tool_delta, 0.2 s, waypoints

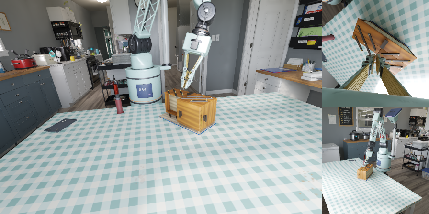R 118 213 791, -31 94 -14, 88 23 -42, 6. Base. Camera 430, -2 39 92, 100 6 0

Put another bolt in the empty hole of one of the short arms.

R512523510498501501499 B500500500
